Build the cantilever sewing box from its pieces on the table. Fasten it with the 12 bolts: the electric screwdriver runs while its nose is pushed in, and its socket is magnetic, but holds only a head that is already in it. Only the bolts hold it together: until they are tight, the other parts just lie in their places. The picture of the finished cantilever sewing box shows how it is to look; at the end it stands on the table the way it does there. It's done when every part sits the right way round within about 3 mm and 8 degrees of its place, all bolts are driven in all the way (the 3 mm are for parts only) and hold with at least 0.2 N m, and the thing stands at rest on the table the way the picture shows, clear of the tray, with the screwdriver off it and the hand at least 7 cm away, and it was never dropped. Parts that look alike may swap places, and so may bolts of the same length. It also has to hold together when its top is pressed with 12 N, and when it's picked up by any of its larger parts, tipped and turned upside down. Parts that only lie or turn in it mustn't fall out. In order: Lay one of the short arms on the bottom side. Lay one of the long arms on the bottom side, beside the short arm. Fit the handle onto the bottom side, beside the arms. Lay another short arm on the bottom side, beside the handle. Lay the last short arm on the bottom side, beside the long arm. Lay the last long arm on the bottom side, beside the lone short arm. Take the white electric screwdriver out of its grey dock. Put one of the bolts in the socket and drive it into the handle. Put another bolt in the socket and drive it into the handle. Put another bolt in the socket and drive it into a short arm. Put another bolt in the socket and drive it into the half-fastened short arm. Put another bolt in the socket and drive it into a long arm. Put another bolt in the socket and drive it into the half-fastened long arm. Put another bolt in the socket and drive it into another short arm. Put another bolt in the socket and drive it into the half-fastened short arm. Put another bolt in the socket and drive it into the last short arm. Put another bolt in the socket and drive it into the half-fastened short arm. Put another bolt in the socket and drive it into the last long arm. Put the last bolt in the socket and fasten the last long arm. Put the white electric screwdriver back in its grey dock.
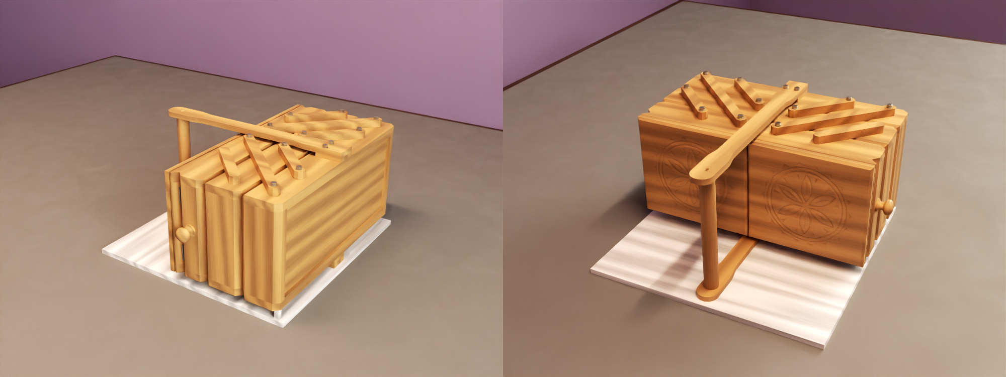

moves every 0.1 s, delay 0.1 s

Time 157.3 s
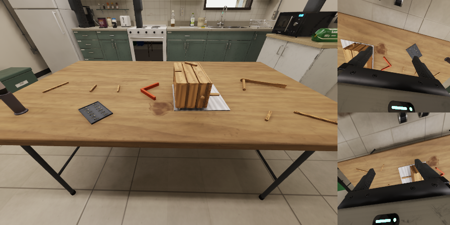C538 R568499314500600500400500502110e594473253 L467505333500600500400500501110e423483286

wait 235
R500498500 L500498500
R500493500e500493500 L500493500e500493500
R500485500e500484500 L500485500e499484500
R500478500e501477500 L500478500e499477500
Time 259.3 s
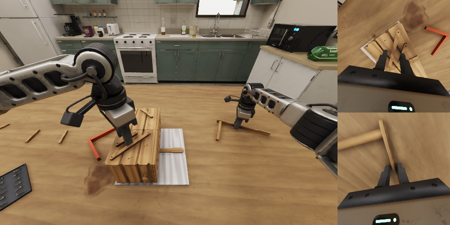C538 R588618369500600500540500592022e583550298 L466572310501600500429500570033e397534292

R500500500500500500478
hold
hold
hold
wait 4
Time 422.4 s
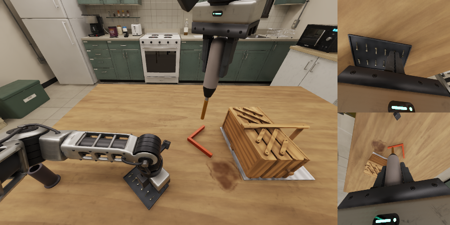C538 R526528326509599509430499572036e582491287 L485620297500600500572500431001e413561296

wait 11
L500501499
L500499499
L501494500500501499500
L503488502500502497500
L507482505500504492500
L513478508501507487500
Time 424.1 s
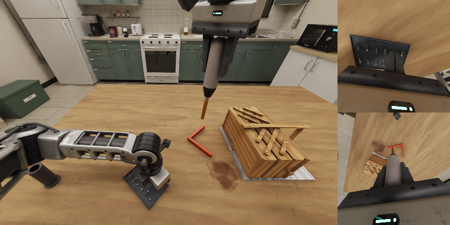C538 R526528326509599509430500572036e582491287 L486617297503600500571498429001e412559296

L519475512502510482500
L524474515502513477500
L526473517504514473500
L527472518506514471500
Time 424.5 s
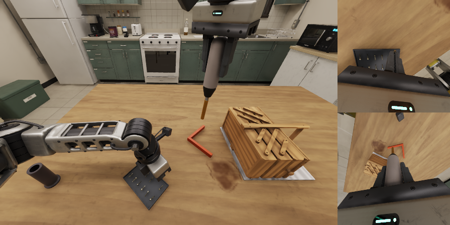C538 R526528326509599509430499572036e582491287 L495606303531595500555482419001e405558292

L529470519508514470500
L529469519509514470500
L529468519510513470500
L528467519512511470500
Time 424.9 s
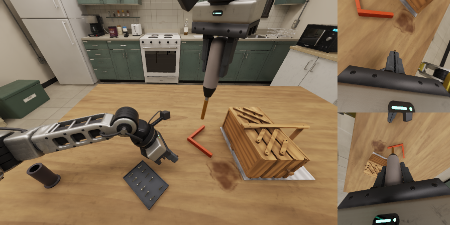C538 R526528326509599509430499572036e582491287 L507593311568573500527474407001e401561288

L527467518513510470500
L525468518513508471500
L523470518513506473500
L520473516513504476500
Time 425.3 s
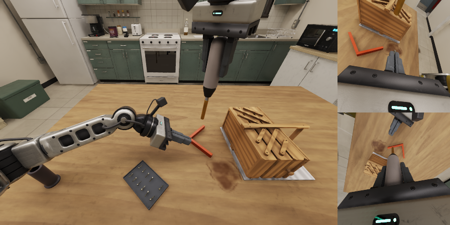C538 R526528326509599509430500572036e582491287 L518580319592538499505485401001e405571285

L516478512511503480500
L511484509508502486500
L506491505504501492500
L503496501502501496500
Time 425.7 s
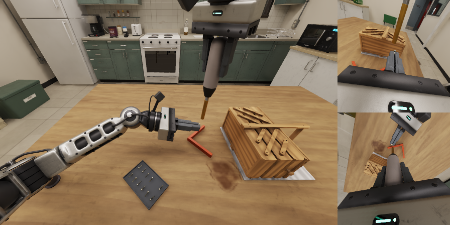C538 R526528326509599509430500572036e582491287 L524571324599514499499499400001e412579283

hold
hold
L500500500
hold
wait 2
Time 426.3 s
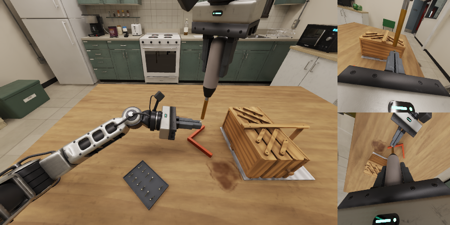C538 R526528326509599509430500572036e582491287 L524571324599512498498500400001e413579283

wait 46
L501499500
L501498501
L501497501
L502495502
L502494502
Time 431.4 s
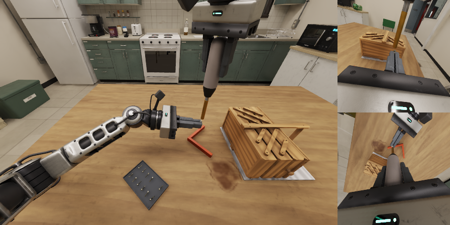C538 R526528326509599509430500572036e582491287 L525569325599512498498500400001e413579284

L501494502
L500494501
L500494500
L500493500
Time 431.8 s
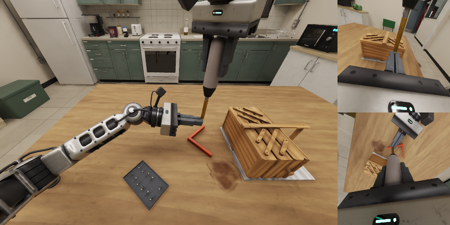C538 R526527326509599509430499572036e582491287 L525568325599512498498499400001e414577285

L500492499
hold
L500495500
hold
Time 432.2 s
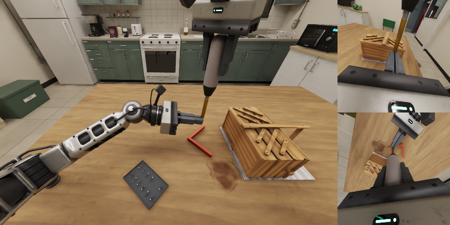C538 R526527326509599509430499572036e582490287 L525566325599513498498500400001e413577286

L500498500
L500499500
L500501500
hold
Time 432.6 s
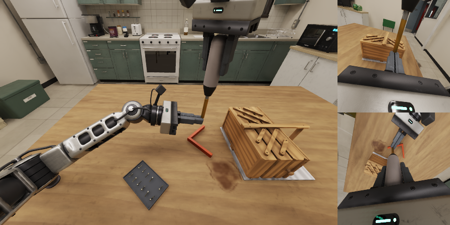C538 R526527326509599509430499572036e582490287 L525566325599512498498500400001e413577286

hold
hold
L500499499
hold
hold
L500499500
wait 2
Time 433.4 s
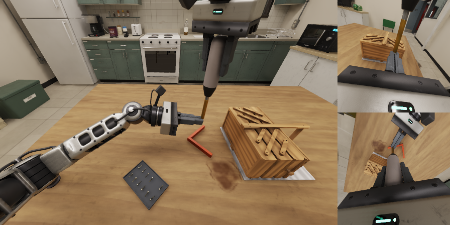C538 R526527326509599509430499572036e582491287 L525567325599512498498500400001e413577285

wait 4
L500499500500500499514
L500499500500500499508
hold
hold
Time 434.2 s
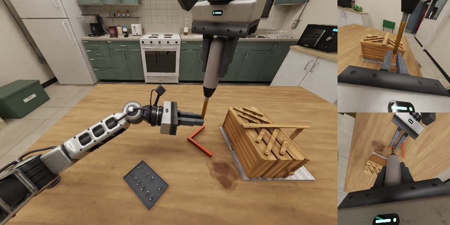C538 R526528326509599509430500572035e582491287 L525566325599511498498500400010e414577285

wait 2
R500499500
hold
R500498500 L499502500
L497503500
R501498500 L493504499500500501500
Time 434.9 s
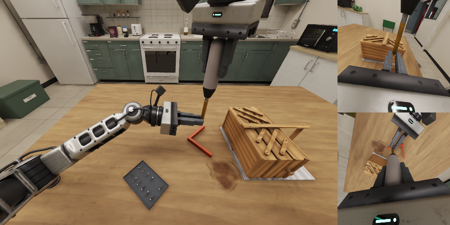C538 R526528326509599509430499572036e582491287 L525567325599511498498500400010e414578285

R503498500 L487506498499499503500
R509498501 L481508496497499505500
R516499503 L477511492495499509500
R527500505 L476517486492498515500
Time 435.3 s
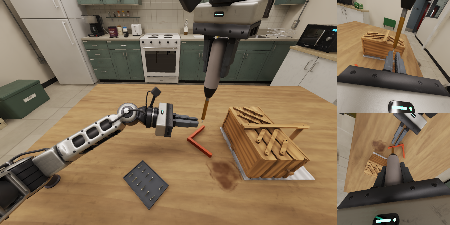C538 R528528326509599509430500572035e585492286 L519569324599516499500497400007e407575283

R537502506e523501486 L476523481489496522500
R543503507 L476528477486495526500
R548502508e527506484 L474530475485493528500
R550504510 L473532474486491529500
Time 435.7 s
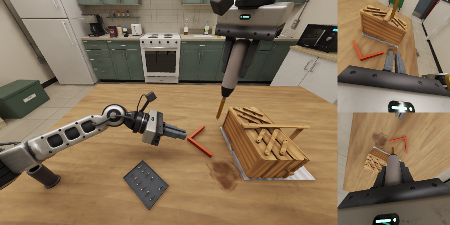C538 R544529329509599509430499572035e596494280 L509580315588547499509481402007e396563283

R550503510 L472532474487489530500
R548504509 L471531474487487530500
R544505508 L470530474489486530500
R538507506e515509489 L470530474491485530500
